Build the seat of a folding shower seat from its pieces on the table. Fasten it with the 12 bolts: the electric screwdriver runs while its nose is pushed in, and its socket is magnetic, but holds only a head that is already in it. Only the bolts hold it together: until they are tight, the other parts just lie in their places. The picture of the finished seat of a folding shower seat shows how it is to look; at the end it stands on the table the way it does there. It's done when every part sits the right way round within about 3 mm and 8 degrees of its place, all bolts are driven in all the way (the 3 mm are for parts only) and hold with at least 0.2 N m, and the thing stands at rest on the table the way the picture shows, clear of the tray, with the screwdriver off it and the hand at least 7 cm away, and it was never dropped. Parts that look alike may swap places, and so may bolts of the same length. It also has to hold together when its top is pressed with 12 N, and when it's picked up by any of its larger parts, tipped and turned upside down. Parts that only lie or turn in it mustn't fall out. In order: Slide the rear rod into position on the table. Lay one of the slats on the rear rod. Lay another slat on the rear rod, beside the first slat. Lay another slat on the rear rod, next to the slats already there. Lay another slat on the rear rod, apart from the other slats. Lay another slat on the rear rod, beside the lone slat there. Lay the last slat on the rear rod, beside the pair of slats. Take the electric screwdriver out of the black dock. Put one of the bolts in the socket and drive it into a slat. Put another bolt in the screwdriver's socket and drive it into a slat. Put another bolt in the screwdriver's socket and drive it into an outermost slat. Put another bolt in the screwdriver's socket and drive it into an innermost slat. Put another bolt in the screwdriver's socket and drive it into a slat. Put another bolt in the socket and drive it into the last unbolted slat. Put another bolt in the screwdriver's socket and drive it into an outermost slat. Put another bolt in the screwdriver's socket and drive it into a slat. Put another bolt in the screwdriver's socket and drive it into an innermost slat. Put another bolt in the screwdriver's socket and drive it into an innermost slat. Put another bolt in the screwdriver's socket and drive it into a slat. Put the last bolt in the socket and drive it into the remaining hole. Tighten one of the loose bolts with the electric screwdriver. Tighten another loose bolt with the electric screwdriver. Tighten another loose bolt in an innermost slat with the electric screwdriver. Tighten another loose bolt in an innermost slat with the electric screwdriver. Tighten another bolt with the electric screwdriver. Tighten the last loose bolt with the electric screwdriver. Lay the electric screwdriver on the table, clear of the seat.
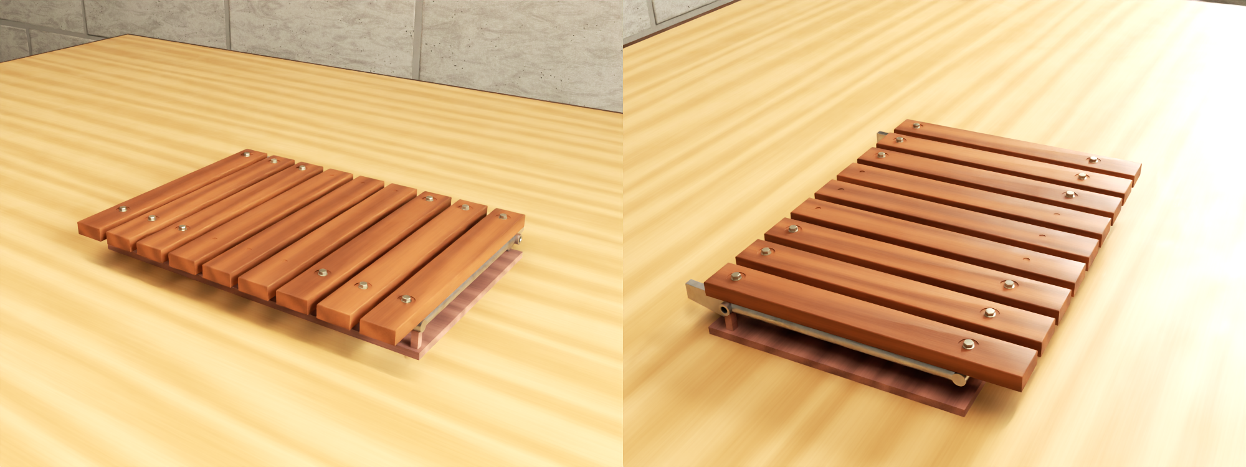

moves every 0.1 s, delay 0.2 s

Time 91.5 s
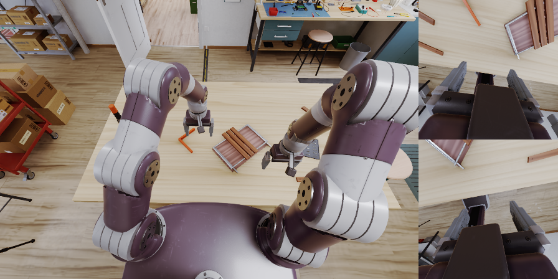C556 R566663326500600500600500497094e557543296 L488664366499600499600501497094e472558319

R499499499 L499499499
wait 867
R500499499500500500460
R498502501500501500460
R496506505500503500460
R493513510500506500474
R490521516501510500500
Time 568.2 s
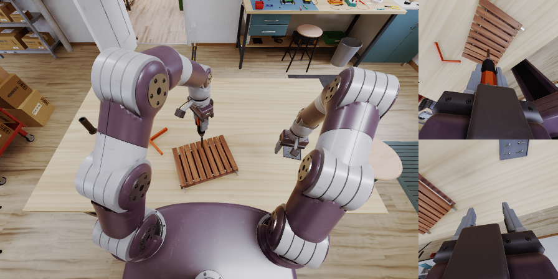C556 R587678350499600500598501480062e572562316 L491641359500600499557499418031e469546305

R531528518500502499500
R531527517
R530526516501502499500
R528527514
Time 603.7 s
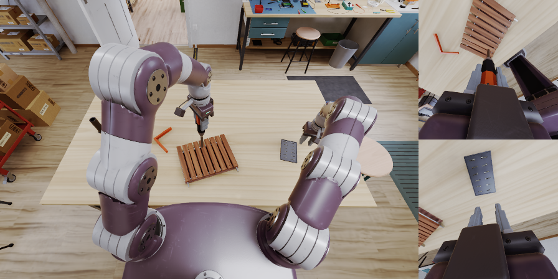C556 R620690370500600501597500475032e589589324 L491640359500600499557499418031e469544305

R499498499 L499498499
B500497500
B502489500
B504479500
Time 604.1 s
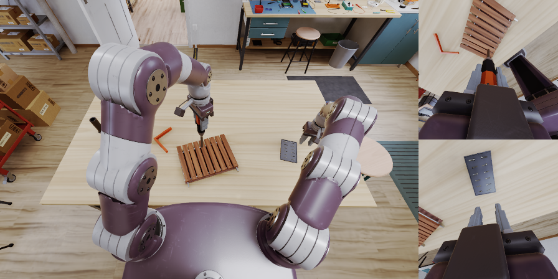C556 R620689370500600501597500475032e589589324 L491639359500600499557499418031e469544305

B505468500
B507459500
B508452500
B509446500
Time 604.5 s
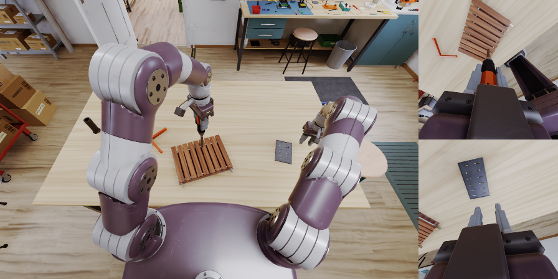C556 R621689370501600501597500475032e589589324 L492640359500600499557499418031e468544304

B510442500
B510440500
B510440500
B509442500
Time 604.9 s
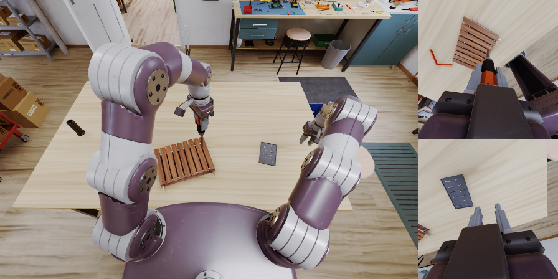C556 R620689370500600501597500475032e586589323 L491639359500600499557499418031e466544304

B509446500
B508452500
B507459500
B505467500
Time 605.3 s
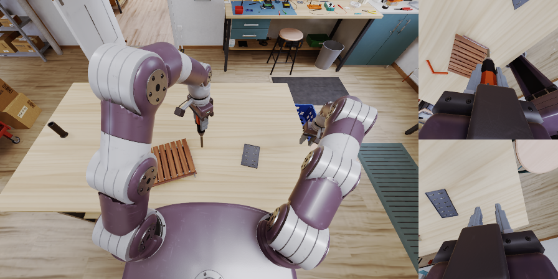C556 R619690370500600501597500475032e588588324 L491639359499600499557499418031e467544304

B504477500
B502488500
hold
hold
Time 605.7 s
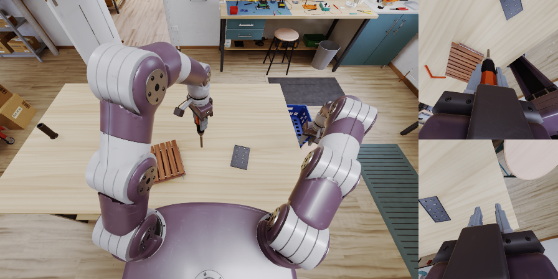C556 R618690370500600501597500475032e587588324 L490639359499600499557499418031e467544304

hold
hold
hold
hold
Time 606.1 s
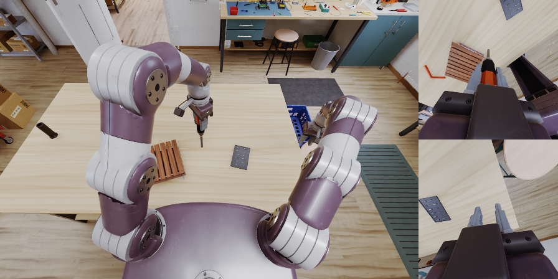C556 R620689370500600501597500475032e590588324 L491639359500600499557499418031e470544305

hold
hold
hold
hold
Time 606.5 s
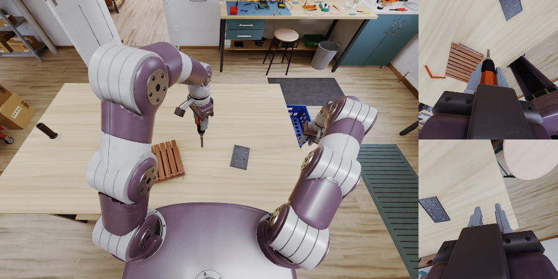C556 R620689370500600501597500475032e589588324 L491639359500600499557499418031e469544304

hold
hold
hold
hold
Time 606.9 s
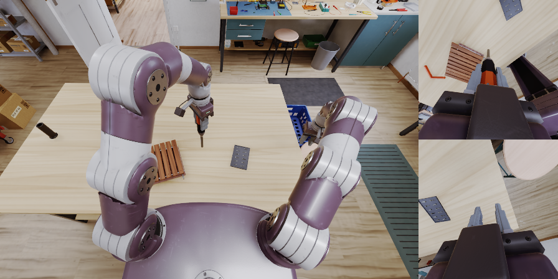C556 R620690370500600501597500475032e589589324 L491639359499600499557499418031e469544304

hold
R494500499500498500500
R487502499500494500480
R478506500500489500500
R470509500500485500500
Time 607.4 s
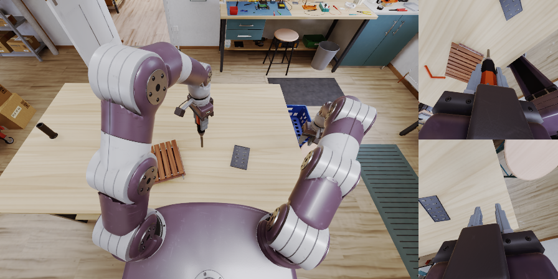C556 R617690370500600501598500479030e588588324 L491639359499600499557499418031e469544305

R462511500500481500500
R456512500500478500500
R454512501500476500500
R454513501500475500500
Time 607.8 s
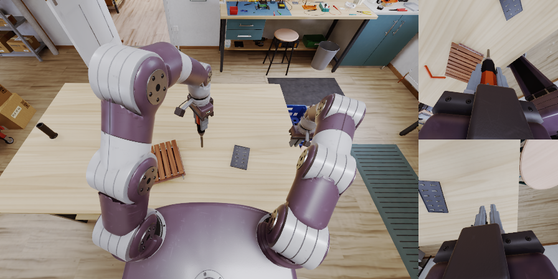C556 R601696370500600501600500507012e580587328 L491639359499600499557499418031e469544305

R454514501500475500500
R454514501500475500500
R454514502500475501500
R454514502500475501500
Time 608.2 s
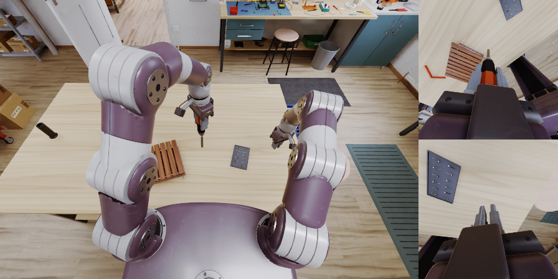C556 R581703372501600501590499545012e569588332 L491639359499600499557499418031e469544304

R454514502500474500500
R453513502500474500500
R453513502500475501500
R455513501500475501500
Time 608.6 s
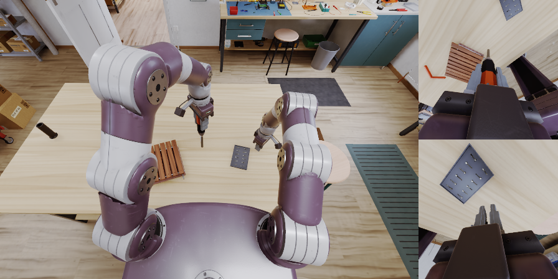C556 R563709373500600500569500573012e559591335 L491639359499600499557499418031e469544304

R459512500500477500500
R465510501500480500500
R475507501500486501500
R484503500500491501500
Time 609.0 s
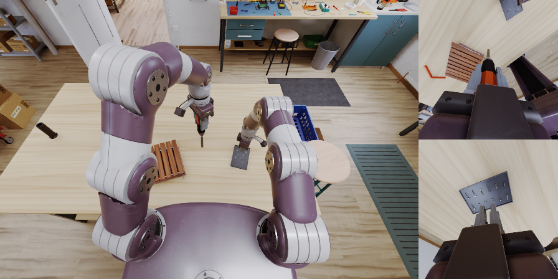C556 R543715374501600499534500594012e544598337 L492639359500600499557499418031e470544304

R492501499
hold
hold
hold
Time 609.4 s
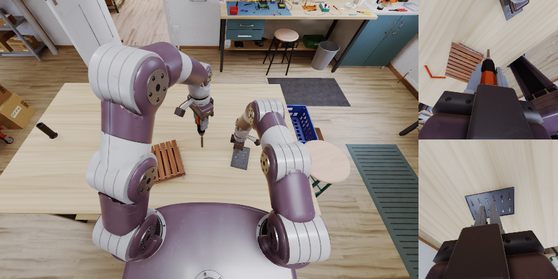C556 R538716374500600499526501596012e541600337 L492639359500600499557499418031e469544304

hold
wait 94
R499501498501499500500
R499504498
R499506497500499500500
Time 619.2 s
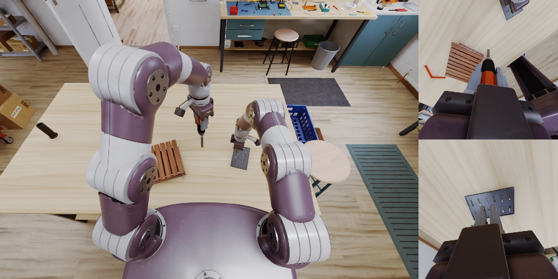C556 R538717374500600500526500597012e541600337 L491639359500600499557499418031e469544304

R498506497500499500500
R498506497
R499506497500499500500
R500504498
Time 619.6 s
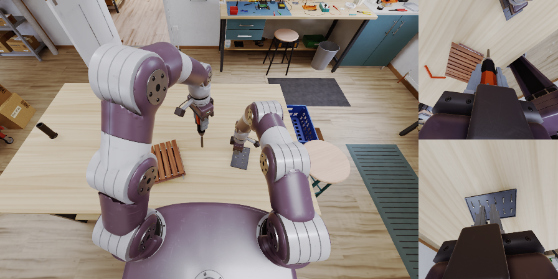C556 R538720373500600500525500597012e541602338 L491639359500600499557499418031e469544304

hold
hold
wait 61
R500499499501500500497
R502503498
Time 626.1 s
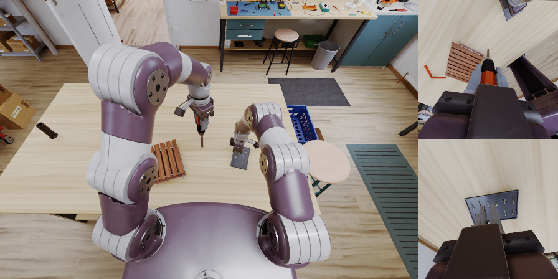C556 R538721373500600499524501597012e541603338 L491639359500600499557499418031e469544304

R505507497
R509513496
R511517496
R508515497
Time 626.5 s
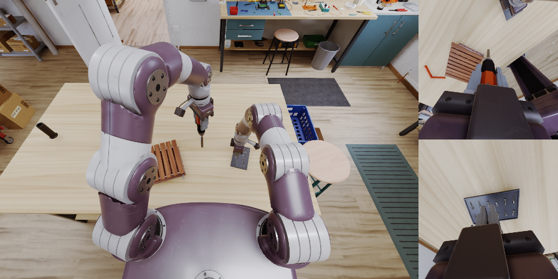C556 R539723372500600500524500597007e541605338 L492639359500600499557499418031e470544304

R504511498
R502508498
R500506499
R499504499
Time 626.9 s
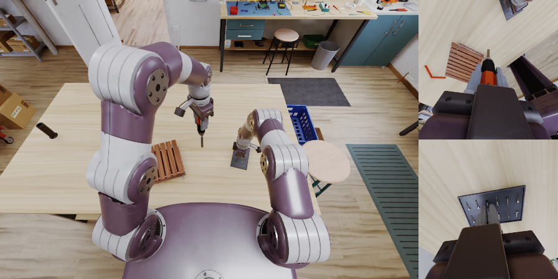C556 R542730371500600500524500597007e544612338 L491639359500600499557499418031e469544304

R499502500
hold
hold
hold
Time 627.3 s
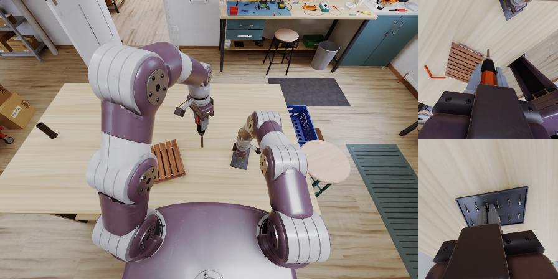C556 R542732372500600500524500597007e544613338 L491639359500600499557499418031e469544304

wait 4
R500500499
R500501499
R500501499
R499501499
R499501499
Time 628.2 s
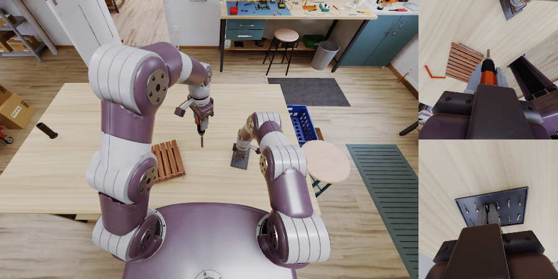C556 R543733372500600500524500597007e544614338 L491639359500600499557499418031e469544304

R500499499
hold
hold
hold
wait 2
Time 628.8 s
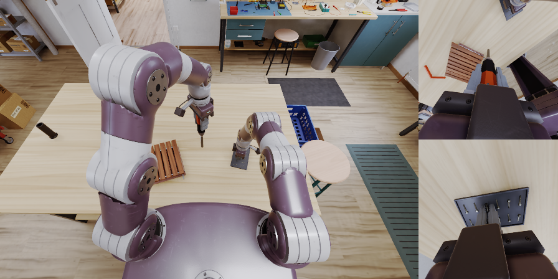C556 R543733372500600500524500597007e544614338 L491639359500600499557499418031e469544304

hold
hold
hold
hold
hold
R499500498500500500493
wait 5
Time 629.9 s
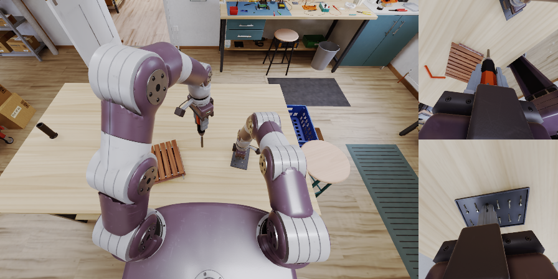C556 R542733371500600500524500597002e544614338 L491639359500600499557499418031e469544305

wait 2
R500499499
R500498500
R500494500
R500487499
R499482498
R499477498
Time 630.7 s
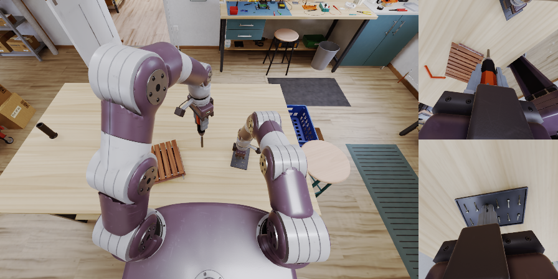C556 R542731371500600500524500597002e544611338 L491639359500600499557499418031e469544304

R499477498
R499482499
R499489499
R500495499
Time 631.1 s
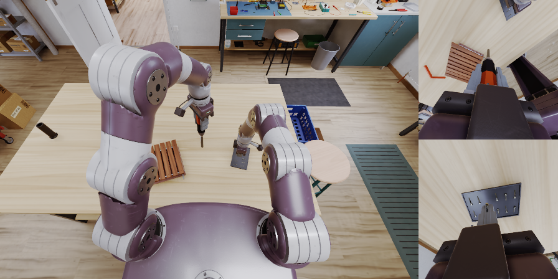C556 R542722371500600501524500597002e544603338 L491639359500600499557499418031e469544305

hold
hold
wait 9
Re500499504
R500495499 L501501500500498500500e501503504
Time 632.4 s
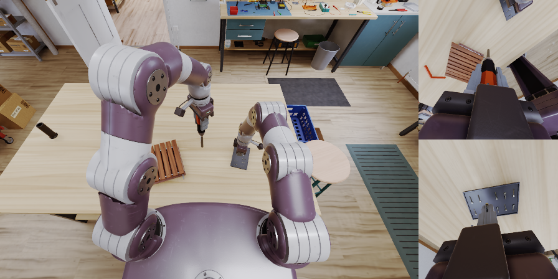C556 R542721371500600500524500597002e544602338 L491639359500600499557499418031e469544304

R500490500 L502505503500495500500
R500481500 L502511504500490500500
R500471501 L503517504501483500500
R499472500502502500500 L502525503501478500500
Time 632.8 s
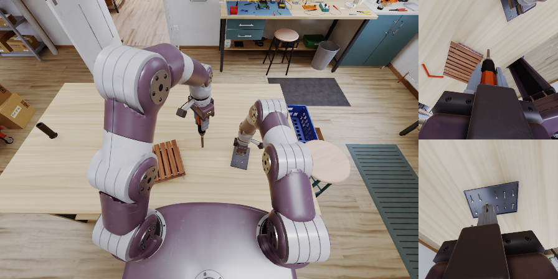C556 R542716371500600501524500597002e544597337 L492642360499600498564499423031e470546307

R497474500505504501500 L500527502500476500500
R494484502510508502500 L499523500500479500500
R491497505515512502500 L499515499500486500500
R489506506519513503500 L499507499500493500500
